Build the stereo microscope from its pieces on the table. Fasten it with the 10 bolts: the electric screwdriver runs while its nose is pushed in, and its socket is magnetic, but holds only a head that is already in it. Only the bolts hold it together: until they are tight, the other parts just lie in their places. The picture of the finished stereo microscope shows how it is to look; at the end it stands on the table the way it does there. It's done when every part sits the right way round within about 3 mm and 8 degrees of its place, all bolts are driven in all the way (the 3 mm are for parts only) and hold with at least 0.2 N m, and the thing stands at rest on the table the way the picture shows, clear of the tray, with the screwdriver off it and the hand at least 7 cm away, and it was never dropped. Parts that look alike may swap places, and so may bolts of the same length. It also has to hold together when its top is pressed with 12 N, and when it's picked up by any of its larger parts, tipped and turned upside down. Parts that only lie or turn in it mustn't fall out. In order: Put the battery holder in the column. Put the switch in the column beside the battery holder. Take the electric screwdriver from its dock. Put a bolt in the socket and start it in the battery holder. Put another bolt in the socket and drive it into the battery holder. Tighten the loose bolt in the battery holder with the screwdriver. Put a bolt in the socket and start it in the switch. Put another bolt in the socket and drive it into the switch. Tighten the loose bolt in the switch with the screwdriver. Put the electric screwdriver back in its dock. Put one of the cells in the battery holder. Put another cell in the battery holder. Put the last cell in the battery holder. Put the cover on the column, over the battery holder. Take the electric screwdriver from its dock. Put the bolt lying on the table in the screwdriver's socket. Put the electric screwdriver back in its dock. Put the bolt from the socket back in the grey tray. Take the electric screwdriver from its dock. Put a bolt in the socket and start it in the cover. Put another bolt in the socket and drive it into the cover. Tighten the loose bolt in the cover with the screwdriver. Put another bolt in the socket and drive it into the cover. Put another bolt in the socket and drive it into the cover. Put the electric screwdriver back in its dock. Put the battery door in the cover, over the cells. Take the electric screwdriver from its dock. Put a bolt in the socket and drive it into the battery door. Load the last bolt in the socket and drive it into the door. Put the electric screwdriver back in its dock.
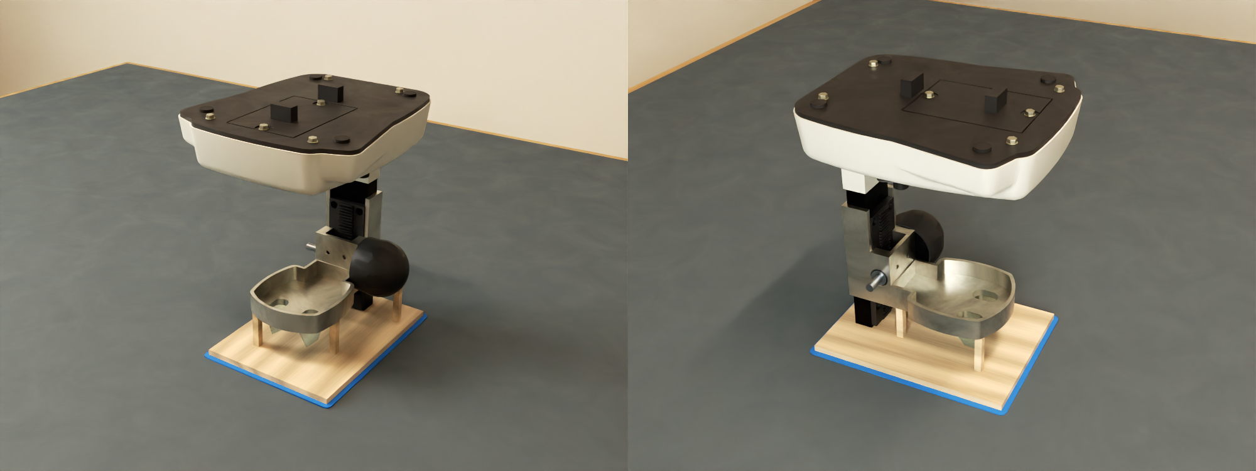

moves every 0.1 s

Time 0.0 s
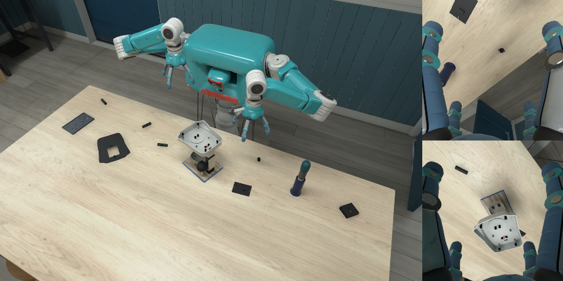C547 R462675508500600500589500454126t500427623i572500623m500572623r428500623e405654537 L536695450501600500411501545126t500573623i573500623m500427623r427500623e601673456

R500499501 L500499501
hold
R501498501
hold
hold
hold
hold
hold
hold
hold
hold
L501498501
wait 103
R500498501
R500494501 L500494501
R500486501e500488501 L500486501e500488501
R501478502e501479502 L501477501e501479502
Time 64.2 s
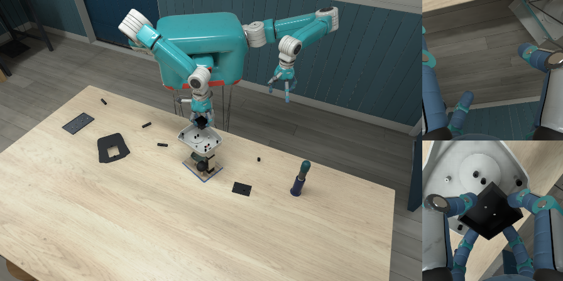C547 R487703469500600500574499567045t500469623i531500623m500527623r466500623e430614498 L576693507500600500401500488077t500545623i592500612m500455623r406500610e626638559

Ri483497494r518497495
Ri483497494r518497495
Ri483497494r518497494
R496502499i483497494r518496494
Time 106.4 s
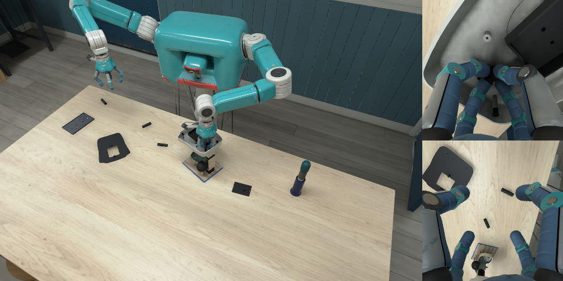C547 R380693526500600500595499531071t500458623i542500623m500542623r457500623e349625589 L492722452501600501433500574007t500510623i513500621m500490623r487500622e561656469

L500499501500508500500i495498498m501520487r505497498
L500498501500500500500i494498498m501520487r505497498
L500498502500494500500i494498498m501520487r505497498
Li494498498m501520487r505497498
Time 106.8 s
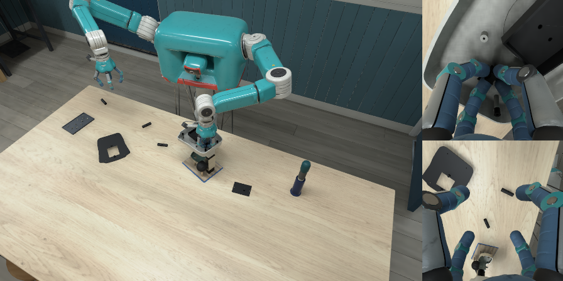C547 R380693526500600501595499531071t500458623i542500623m500542623r457500623e349625589 L492721452501600501436500576007t500510623i514500622m500490623r487500622e561656469

Li494498498m501520487r505497498
L500498501500500500500i494498498m501520487r505497498
Li494498498m501520487r505497498
Lt500489493i495498498m501517489r505498498
Lt500495497i498499499m500507496r502499499
Lt500501500i501500500m500499500r499500500
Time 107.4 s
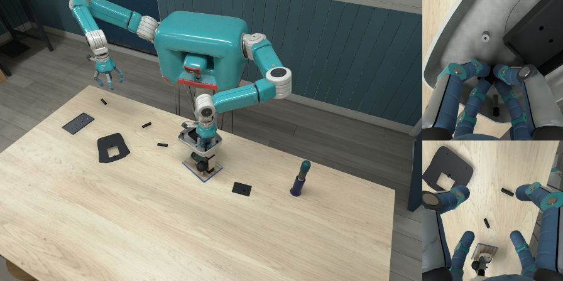C547 R380693526500600500595499531071t500458623i542500623m500542623r457500623e349625589 L492721452501600501433500575007t500511623i513500622m500490623r487500622e561656469

Lt500502500i502500500m500498500r498500500
Lt500503500i504500500m500497500r496500500
Li504500500r496500500
L500498501t500502500r498500500
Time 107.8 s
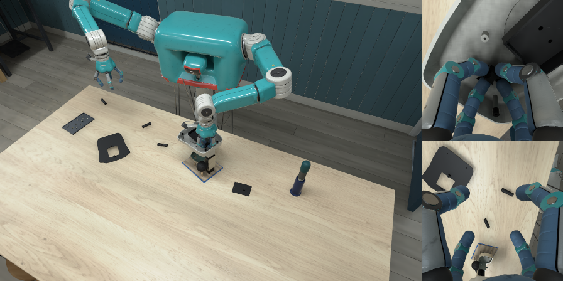C547 R380693526500600500595499531071t500458623i542500623m500542623r457500623e349625589 L492721452501600501434500575013t500513623i516500622m500487624r485500622e561656469

Lt500502500m500498500r501500500
Lt500503500i500500501m500496500r501500501
Li499500501r500500501
Lm500498500
hold
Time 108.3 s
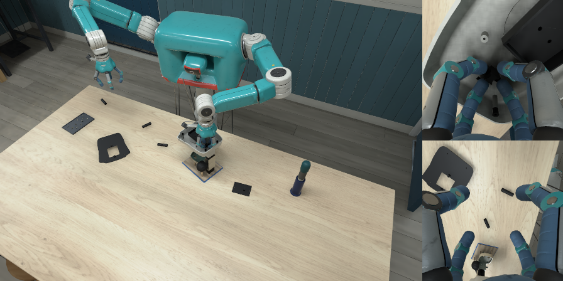C547 R380693526500600500595499531071t500458623i542500623m500542623r457500623e349625589 L492721452501600501434500575020t500517623i517500623m500484623r484500623e561656469

Lm500499500
hold
Lm500498500
L500496501
L500492501
L499489499
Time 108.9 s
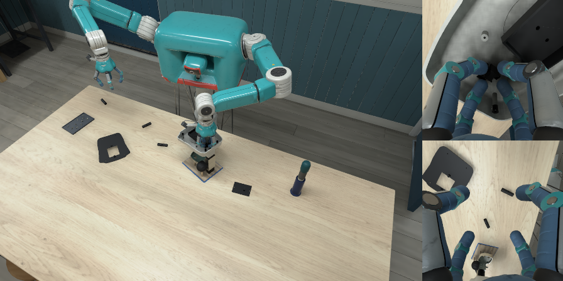C547 R380693526500600500595499531071t500458623i542500623m500542623r457500623e349625589 L491720452501600501434500575021t500517623i517500623m500482623r484500623e561655469

L497489497
L494493494m500501500
L493498492r499500500
L496501494
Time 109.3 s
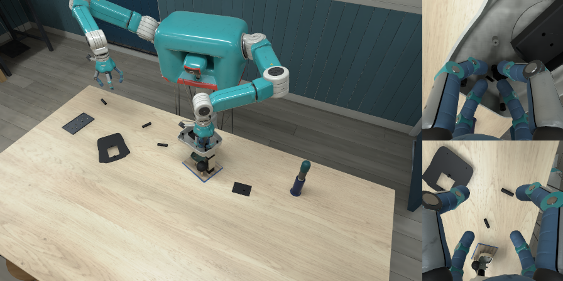C547 R380693526500600500595499531071t500458623i542500623m500542623r457500623e349625589 L489718449501600501434500575021t500517623i517500623m500483623r483500623e558655469

L499502498
L501502500
L501501500
L501499500
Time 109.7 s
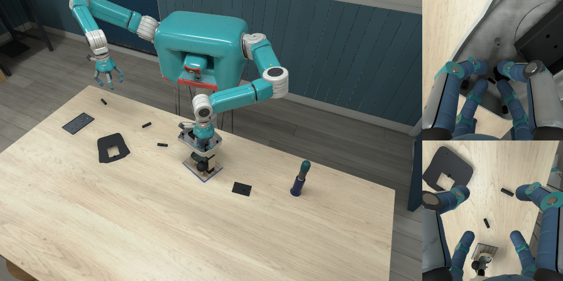C547 R380693526500600500595499531071t500458623i542500623m500542623r457500623e349625589 L489719449501600501434500575020t500517623i517500623m500483623r483500622e558655469

L500496501r499500501
L502488503
L504480506
L506476508
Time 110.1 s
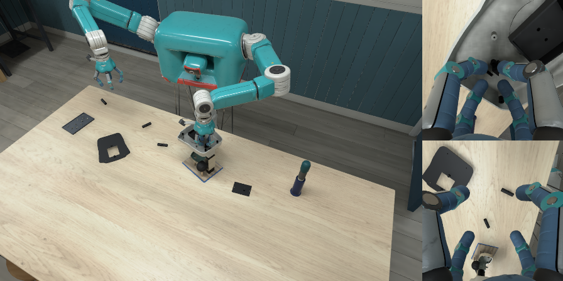C547 R380693526500600500595499531071t500458623i542500623m500542623r457500623e349625589 L490714450501600501434500575020t500517623i517500623m500483623r482500623e559653469

L506477508
L503483505
L501492503
hold
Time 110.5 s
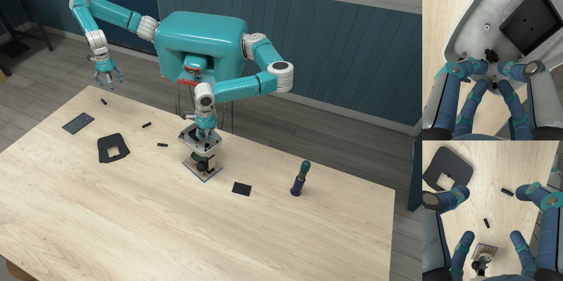C547 R380693526500600500595499531071t500458623i542500623m500542623r457500623e349625589 L491709452501600501434500575020t500517623i517500623m500483623r482500623e561650470

hold
hold
hold
hold
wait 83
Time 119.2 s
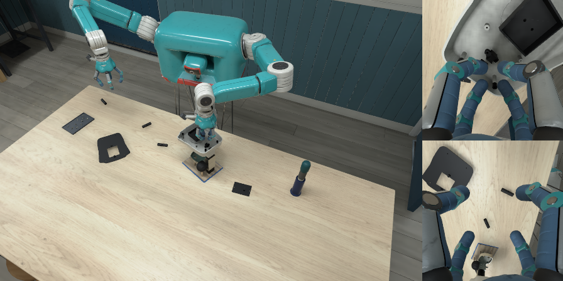C547 R380693526500600500595499531071t500458623i542500623m500542623r457500623e349625589 L491709452501600501434500575020t500517623i517500623m500483623r482500623e561650470

L500498501500498500500
L501498501500487500500
L501498501500474500500
L501498501500462500500
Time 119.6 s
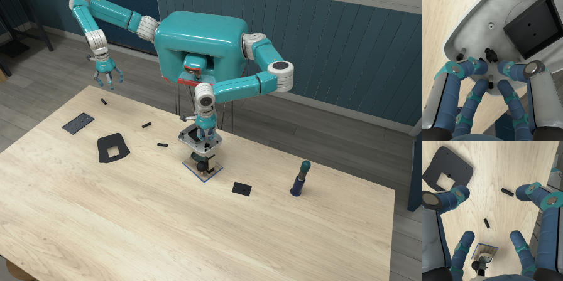C547 R380693526500600500595499531071t500458623i542500623m500542623r457500623e349625589 L491709452501600501420500560020t500517623i517500623m500483623r482500623e561650470

L500498501499455500500e500493501
L500498501499452499500
L501499501500451500500
L501499501500451500500
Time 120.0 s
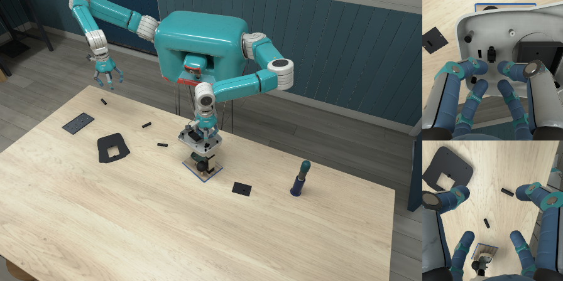C547 R380693526500600500595499531071t500458623i542500623m500542623r457500623e349625589 L492709452500600501400500495020t500517623i517500623m500483623r482500623e562647470

L501499501500452500500
L500498501500458501500
L500497501500467501500
L501497501500481500500
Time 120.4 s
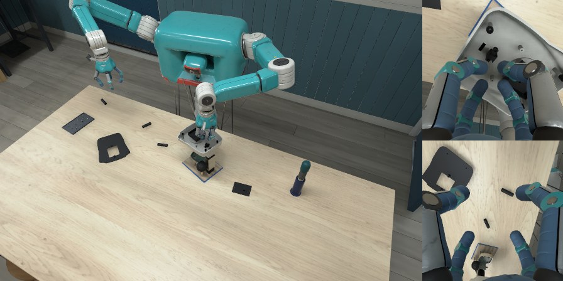C547 R380693526500600501595499531071t500458623i542500623m500542623r457500623e349625589 L492709452499600501419500442020t500517623i517500623m500483623r482500623e562646471

hold
hold
L500498501500500500500
hold
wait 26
